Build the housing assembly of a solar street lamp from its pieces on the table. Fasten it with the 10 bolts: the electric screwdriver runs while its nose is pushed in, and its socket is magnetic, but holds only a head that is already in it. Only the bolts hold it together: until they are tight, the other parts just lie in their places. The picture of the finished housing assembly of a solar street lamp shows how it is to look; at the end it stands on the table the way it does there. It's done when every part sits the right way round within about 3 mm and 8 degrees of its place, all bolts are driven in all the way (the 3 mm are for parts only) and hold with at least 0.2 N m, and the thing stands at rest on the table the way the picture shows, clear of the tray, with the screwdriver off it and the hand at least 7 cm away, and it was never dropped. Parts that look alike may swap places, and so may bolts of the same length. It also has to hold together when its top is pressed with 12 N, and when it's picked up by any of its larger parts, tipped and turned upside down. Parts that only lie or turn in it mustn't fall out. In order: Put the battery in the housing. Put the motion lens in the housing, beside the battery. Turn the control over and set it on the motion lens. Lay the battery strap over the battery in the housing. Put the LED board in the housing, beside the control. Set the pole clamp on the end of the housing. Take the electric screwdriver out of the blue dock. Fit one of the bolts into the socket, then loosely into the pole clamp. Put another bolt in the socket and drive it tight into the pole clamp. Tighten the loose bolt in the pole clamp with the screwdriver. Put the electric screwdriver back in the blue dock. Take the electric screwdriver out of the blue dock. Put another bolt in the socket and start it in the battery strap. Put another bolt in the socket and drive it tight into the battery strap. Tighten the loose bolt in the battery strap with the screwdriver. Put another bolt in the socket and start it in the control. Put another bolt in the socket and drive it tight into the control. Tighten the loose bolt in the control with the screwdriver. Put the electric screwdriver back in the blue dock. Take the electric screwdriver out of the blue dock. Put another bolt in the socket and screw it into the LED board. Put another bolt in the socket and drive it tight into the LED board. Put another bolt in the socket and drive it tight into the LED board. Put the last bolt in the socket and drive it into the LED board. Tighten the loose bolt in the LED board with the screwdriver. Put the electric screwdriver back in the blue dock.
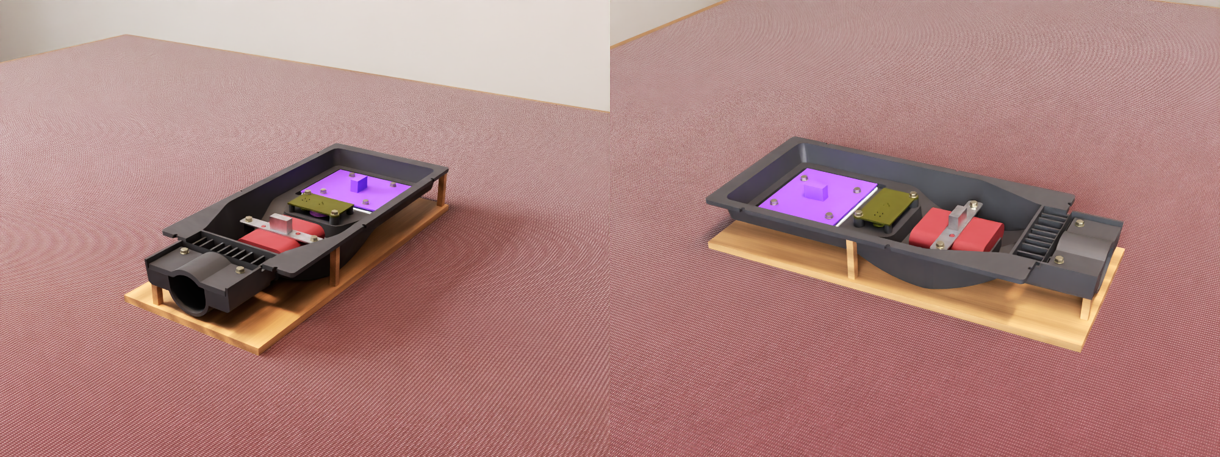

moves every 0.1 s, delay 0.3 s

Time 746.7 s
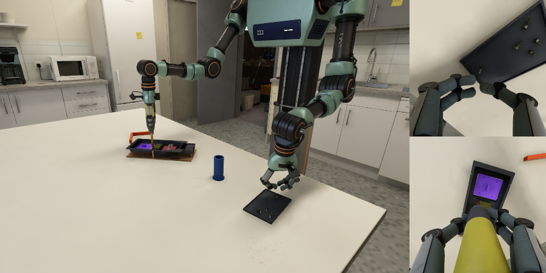C520 R437574497493600505483493598028t500477646i512523646m488521646e505515542 L559606413502598518401505486005t500512629i512489631m488490631e616528454

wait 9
R501499501
R501500501
R501501501
R501502501
hold
R501502501
R502502500
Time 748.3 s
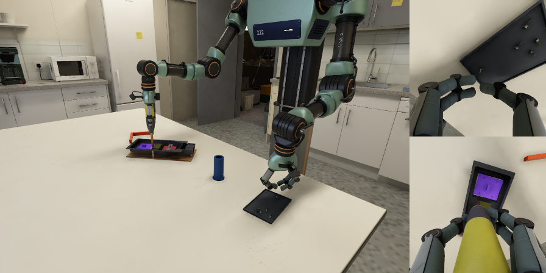C520 R437574497493600505483494598028t500477646i512523646m488521646e505515542 L559606413502598518401505486005t500512629i512489631m488490631e616528454

R502503500
R501502501
hold
hold
hold
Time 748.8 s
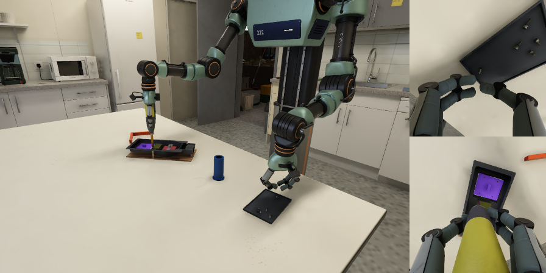C520 R437574497493600505483493598028t500477646i512523646m488521646e505515542 L559606413502598518401505486005t500512629i512489631m488490631e616528454

hold
hold
hold
hold
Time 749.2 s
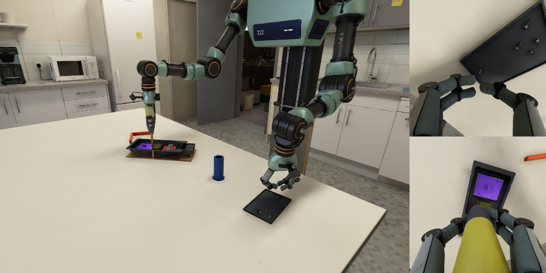C520 R437574497492600505483493598028t500478646i512523646m488521646e505514542 L559606413502598518401505486005t500512629i512489631m488490631e616528454

hold
hold
hold
hold
